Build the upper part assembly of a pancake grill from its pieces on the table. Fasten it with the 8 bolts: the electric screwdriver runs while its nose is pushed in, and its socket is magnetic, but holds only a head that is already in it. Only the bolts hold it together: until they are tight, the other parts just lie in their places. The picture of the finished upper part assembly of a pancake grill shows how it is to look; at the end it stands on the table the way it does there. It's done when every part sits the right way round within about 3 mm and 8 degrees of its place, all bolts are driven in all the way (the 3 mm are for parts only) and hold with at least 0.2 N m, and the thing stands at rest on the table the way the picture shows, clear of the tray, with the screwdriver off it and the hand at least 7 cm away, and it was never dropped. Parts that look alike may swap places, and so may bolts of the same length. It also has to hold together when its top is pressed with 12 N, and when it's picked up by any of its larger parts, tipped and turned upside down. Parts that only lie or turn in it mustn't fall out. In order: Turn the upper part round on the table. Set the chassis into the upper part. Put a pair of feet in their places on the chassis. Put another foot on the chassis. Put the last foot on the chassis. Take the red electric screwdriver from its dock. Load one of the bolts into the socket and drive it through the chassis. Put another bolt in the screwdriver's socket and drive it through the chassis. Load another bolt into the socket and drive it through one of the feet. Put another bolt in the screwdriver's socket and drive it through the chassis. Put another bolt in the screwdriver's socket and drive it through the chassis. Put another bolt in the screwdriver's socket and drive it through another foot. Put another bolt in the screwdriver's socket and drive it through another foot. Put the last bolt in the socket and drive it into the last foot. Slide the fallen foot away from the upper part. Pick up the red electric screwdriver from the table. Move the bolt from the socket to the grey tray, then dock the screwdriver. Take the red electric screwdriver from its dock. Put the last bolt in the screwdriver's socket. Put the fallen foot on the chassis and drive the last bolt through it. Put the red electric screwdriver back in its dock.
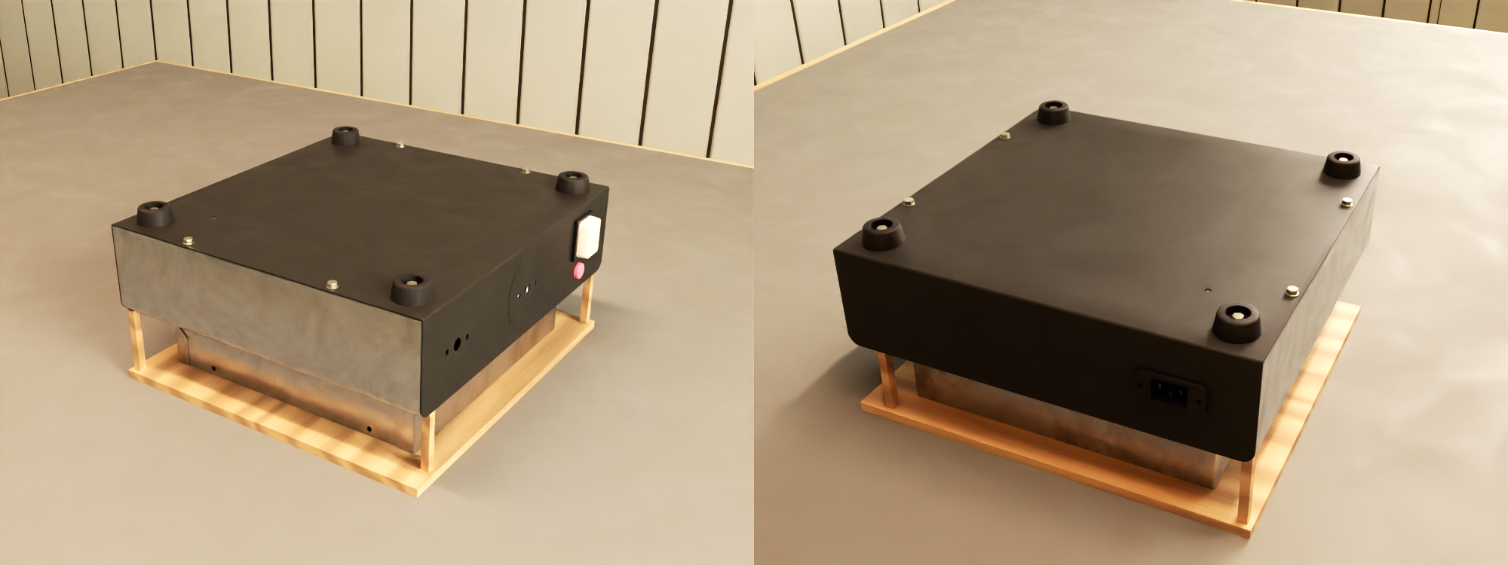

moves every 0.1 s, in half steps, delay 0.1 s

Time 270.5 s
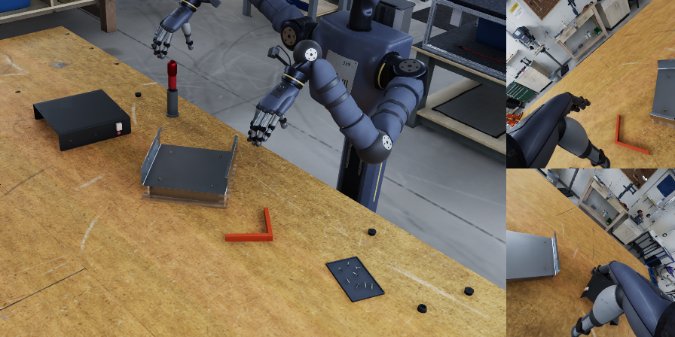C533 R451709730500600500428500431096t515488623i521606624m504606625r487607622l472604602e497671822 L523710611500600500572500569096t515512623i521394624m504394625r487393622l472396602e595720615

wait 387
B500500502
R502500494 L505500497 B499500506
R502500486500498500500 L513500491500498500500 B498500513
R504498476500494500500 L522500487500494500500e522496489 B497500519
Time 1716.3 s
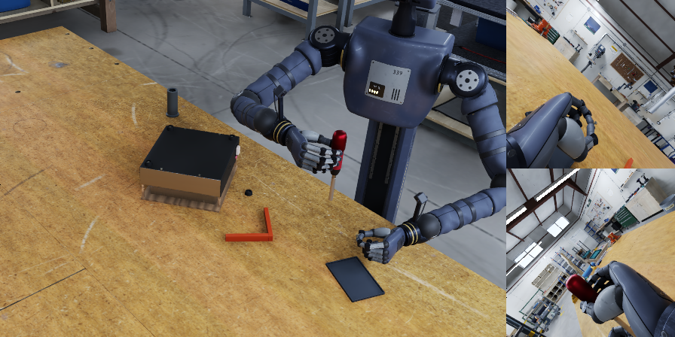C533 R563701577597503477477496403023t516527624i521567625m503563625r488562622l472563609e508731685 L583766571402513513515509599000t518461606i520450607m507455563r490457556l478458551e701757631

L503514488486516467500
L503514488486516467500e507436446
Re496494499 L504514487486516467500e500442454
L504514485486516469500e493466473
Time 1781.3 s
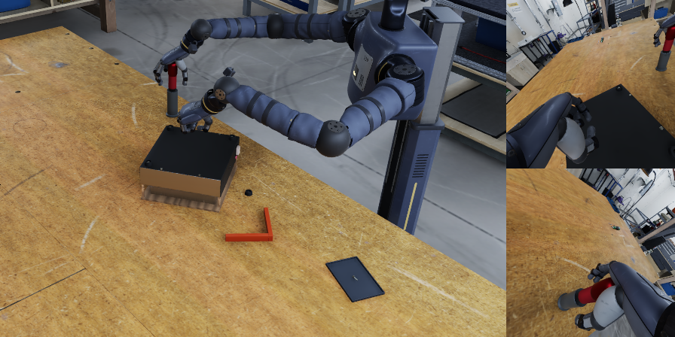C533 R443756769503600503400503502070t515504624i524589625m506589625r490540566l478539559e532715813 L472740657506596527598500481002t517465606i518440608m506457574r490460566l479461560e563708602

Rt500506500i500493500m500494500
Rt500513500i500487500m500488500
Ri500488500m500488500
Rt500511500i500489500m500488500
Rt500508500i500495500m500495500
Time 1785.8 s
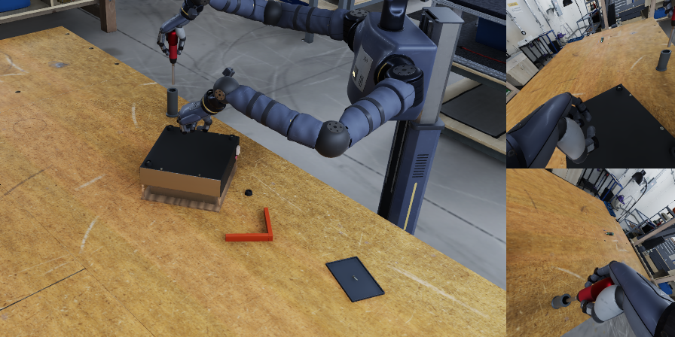C533 R444726769507600502400507502022t515529624i523565625m506566624r490543556l478542551e529701810 L472740657506596527598500481002t517465606i518440608m506457574r490460566l479461560e563708602

hold
hold
hold
hold
hold
hold
hold
hold
hold
hold
hold
Rt501520494
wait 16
Rt500520493
R502494501
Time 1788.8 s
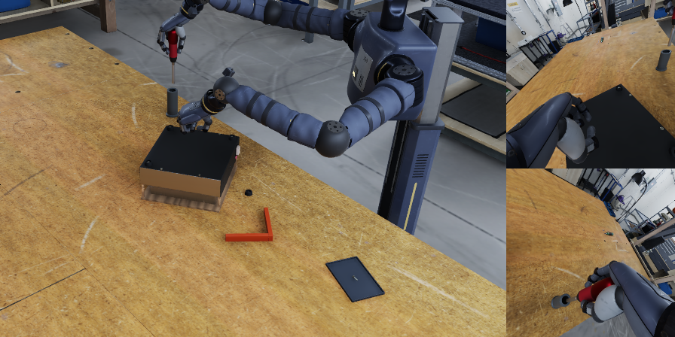C533 R444725769507600502400507502022t515529624i523565625m506566624r490543556l478542551e528701810 L472740657506596527598500481002t517465606i518440608m506457574r490460566l479461560e563708602

R502484501e501482502 L502488501
R500468500e501464502 L502470501
R502456501e499454502 L502456499e500462500
R502452501e500454500 L502456499e500460500
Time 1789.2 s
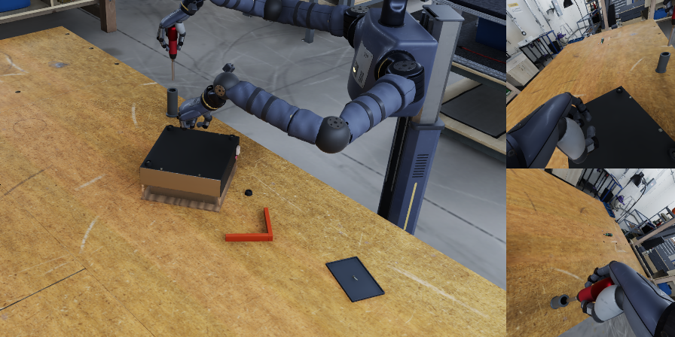C533 R444721769507600502400507502022t515529624i523565625m506566624r490543556l478542551e529697811 L472736657506596527598500481002t517465606i518440608m506457574r490460566l479461560e563705602

R502456499e500458500 L500460500e500460500
R501472498 L500474500
hold
hold
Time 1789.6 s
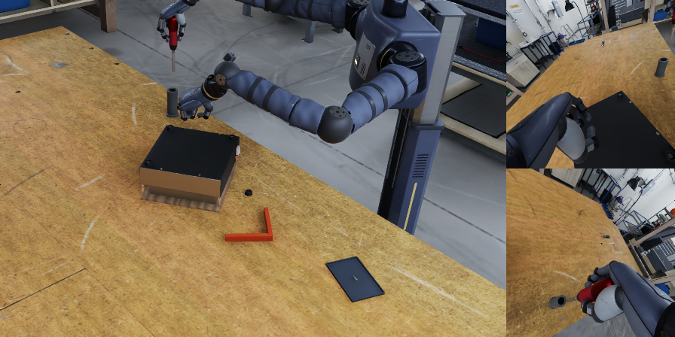C533 R444714769507600502400507502022t515529624i523565624m506566624r490543556l478542551e529689811 L472729657506596527598500481002t517465606i518440608m506457574r490460566l479461560e563697602

L500496500
R502496501
hold
hold
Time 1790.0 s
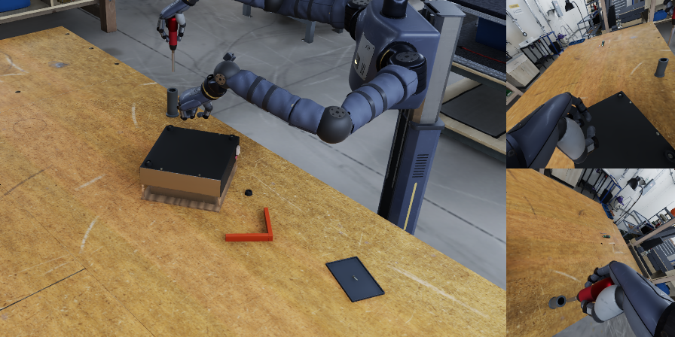C533 R444714769507600502400507502022t515529624i523565624m506566624r490543556l478542551e528690811 L472729657506596527598500481002t517465606i518440608m506457574r490460566l479461560e563697602

R499498496 L501500496 B500500504
R496498484500498500500t501520493 L506500487500498500500 B500500514
R492496461500494500500 L515500467500494500500 B500500527
R489496435500490500500 L525500447500490500500 B500500540
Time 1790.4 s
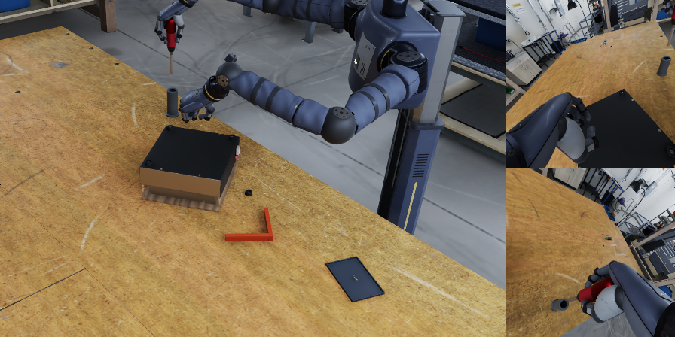C533 R442714763507600502400507498022t515529624i523565624m506566624r490543556l478542551e527690808 L475729652505596527599500484002t517465606i518440608m506457574r490460566l479461560e566697600

R490494423500488500500 L530500438502488501500 B500500551
R493494426502490501500 L533500441502490501500e543494470 B500500561
R497496437502492501500 L534500453500492500500 B500500568
R502496449499492502500 L530498465500492500500 B500500573
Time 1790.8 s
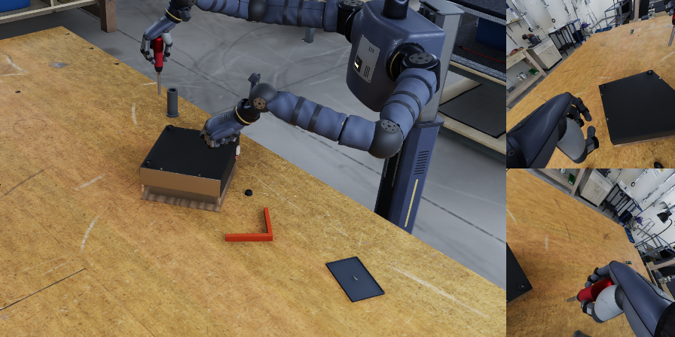C533 R437714717507600504404508475022t515529624i523565624m506566624r490543556l478542551e512689782 L495729617498596528600500508002t517465606i518440608m506457574r490460566l479461560e593697587

R504496462499494502500i499490497 L526498474500494500500 B500500576
R505496472500496500500 L519498482500496500500 B500500577
R506498485500498500500 L513498491 B500500576
R503496497 L504500499 B500500573
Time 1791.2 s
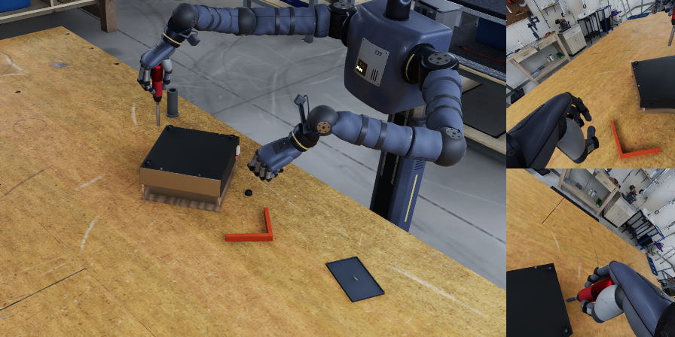C533 R445714666506600506414508450022t515529624i523565624m506566624r490543556l478542551e502688747 L527729585491596526594500534002t517465606i518440608m506457574r490460566l479461560e630697581

R497496512t502519494 L494498507 B500500567
R491496526498504499500e494496523 L482498514500504500500 B500500559
R485498539498506499500 L470498519500506500500e471498500 B500500550
R479498548500508500500t501519494 L460498524500508500500 B500500539
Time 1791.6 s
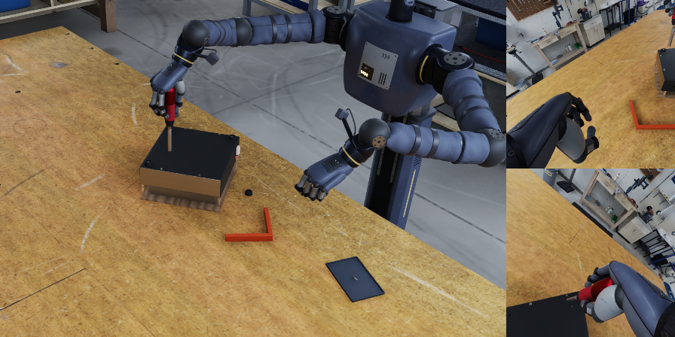C533 R458714635504600506424507436022t515529624i523565624m506566624r490543556l478542551e498688723 L553729570486596524587500550002t517465606i518440608m506457574r490460566l479461560e656697585

R474498555500508500500 L451496528498508499500 B500500527
R468500564500510500500 L446502531498510499500 B500500513
R464498569500512500500 L442498532500512500500
R470498564500510500500 L446498529500510500500
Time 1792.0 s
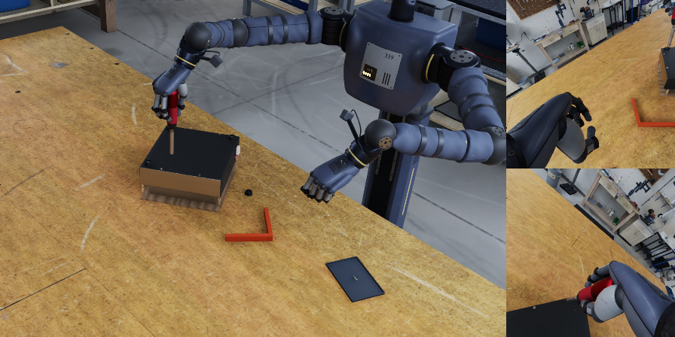C533 R457714635504600507424507436022t515529624i523565624m506566624r490543556l478542551e495688721 L552729570486596524587500550002t517465606i518440608m506457574r490460566l479461560e659697587

R482498543498506499500 L463498521500506500500
R495496519 L485500510
R500496506500502500500 L498500501
hold
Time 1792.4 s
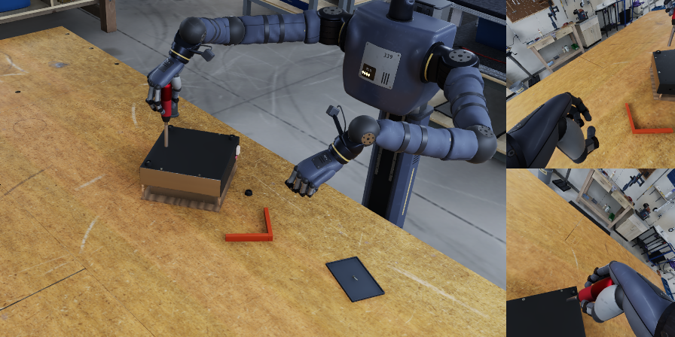C533 R453714644504600505421507439022t515529624i523565624m506566624r490543556l478542551e493689729 L545729574488596525589499546002t517465606i518440608m506457574r490460566l479461560e651697587

hold
hold
hold
R502496499
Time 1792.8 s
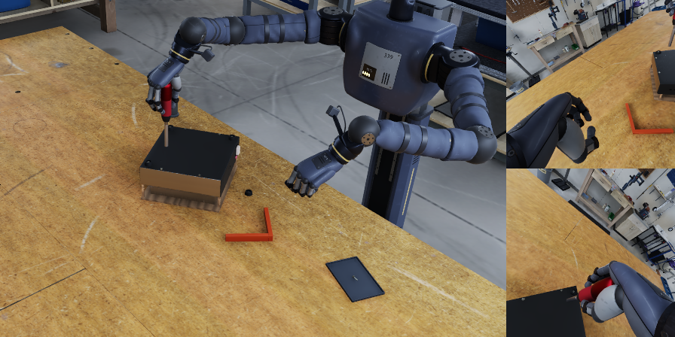C533 R453714644504600506421507439022t515529624i523565624m506566624r490543556l478542551e493689729 L545729574488596525589499546002t517465606i518440608m506457574r490460566l479461560e651697587

R502496501
hold
hold
hold
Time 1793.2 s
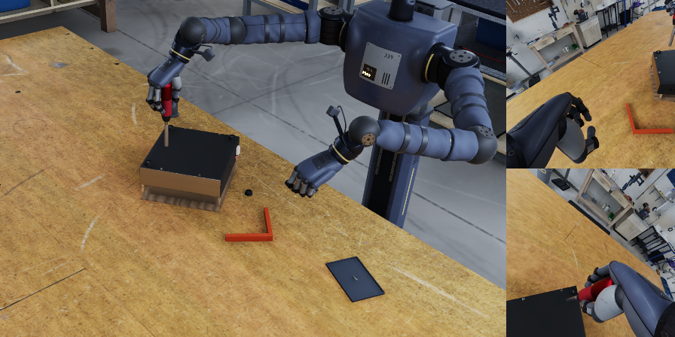C533 R453714644504600506421507439022t515529624i523565624m506566624r490543556l478542551e493689729 L545729574487596525589500546002t517465606i518440608m506457574r490460566l479461560e651697587

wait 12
Ri498490497
hold
Rm501492497
hold
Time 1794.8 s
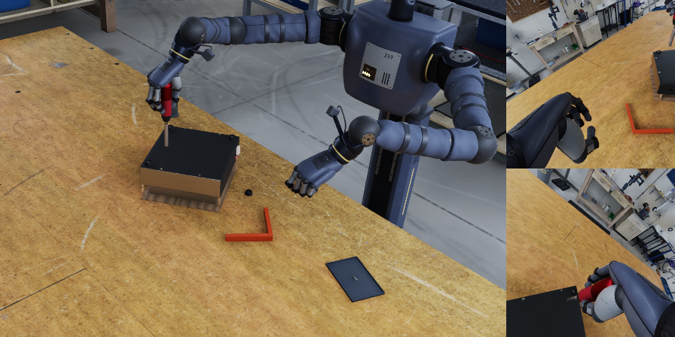C533 R453714644504600506421507439022t515529624i523565624m506566624r490543556l478542551e493689729 L545729574487596525589499546002t517465606i518440608m506457574r490460566l479461560e651697587

hold
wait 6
L502500501
L504504499
L514514495500498500500
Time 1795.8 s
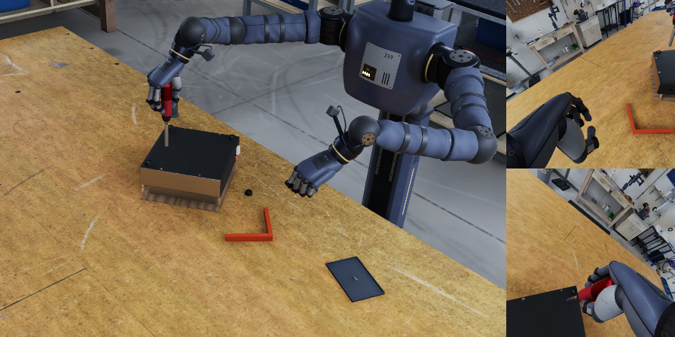C533 R453714644504600506421507439022t515529624i523565624m507566624r490543556l478542551e493689729 L545729574487596525589499546002t517465606i518440608m506457574r490460566l479461560e651697587

L525528492500496500500
L539542486500494500500
L548554482500494500500
L553562479500492500500
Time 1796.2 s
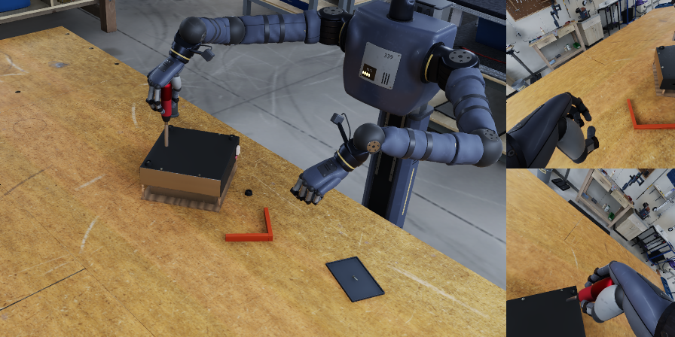C533 R453714644504600506421507439022t515529624i523565624m507566624r490543556l478542551e493689729 L550735572487596525587499549002t517465606i518440608m506457574r490460566l479461560e656700587

L555566480500492500500
L555566480500492500500
Rt502519494m499492497 L556566478500492500500
L556568476500492500500
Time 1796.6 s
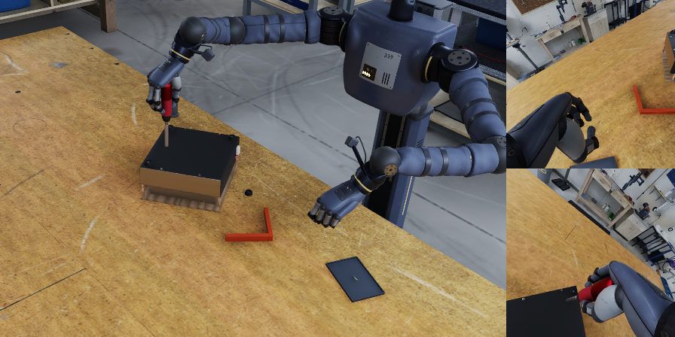C533 R453714644504600506421507439022t515529624i523565624m507566624r490543556l478542551e493689729 L561748568486596524584500554002t517465606i518440608m506457574r490460566l479461560e667705589

L556568476500492500500e545510510
L556566476500492500500
L558564477500490500500
L558564477500490500500
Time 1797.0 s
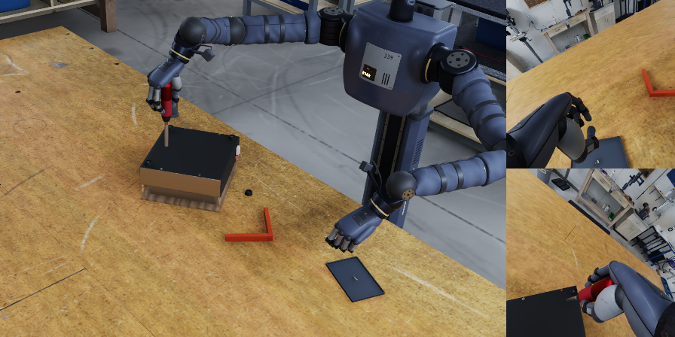C533 R453714644504600506421507439022t515529624i523565624m506566624r490543556l478542551e493689729 L573763562484596523581500559002t517465606i518440608m506457574r490460566l479461560e676708591

L556566476500492500500
L550560476500494500500
L543552481500494500500
L532536488498494499500
